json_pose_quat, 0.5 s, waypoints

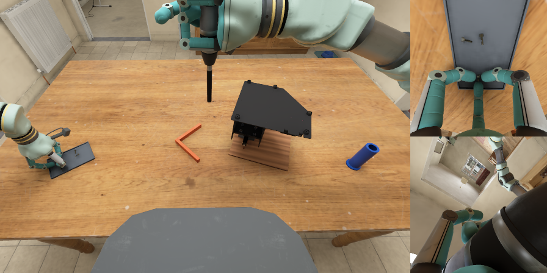R 424 67 502, 0 100 -1, -99 0 -10, 2, tips 0 0 136, -6 -3 83, 13 -16 81. L 478 533 5, 0 -1 -100, -41 -91 1, 13, tips 0 14 133, 13 -7 133, -12 -8 133. Base. Camera 103 1 612, 63 -1 -77, -1 -100 0
{"right": {"position": [0.424, 0.067, 0.502], "rotation": [0.522, -0.527, 0.477, 0.472], "gripper": 0.002, "thumb": [0.000, 0.000, 0.136], "index": [-0.006, -0.003, 0.083], "middle": [0.013, -0.016, 0.081]}, "left": {"position": [0.478, 0.533, 0.005], "rotation": [0.003, 0.978, -0.209, 0.001], "gripper": 0.013, "thumb": [0.000, 0.014, 0.133], "index": [0.013, -0.007, 0.133], "middle": [-0.012, -0.008, 0.133]}, "base": [0.000, 0.000, 0.000]}

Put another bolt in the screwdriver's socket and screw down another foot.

{"right": {"rotation": [0.520, -0.529, 0.478, 0.470], "gripper": 0.003, "index": [0.008, 0.018, 0.021], "middle": [-0.021, 0.003, 0.021]}, "left": {"position": [0.477, 0.534, 0.003], "thumb": [0.000, 0.015, 0.133], "index": [0.012, -0.008, 0.133]}}
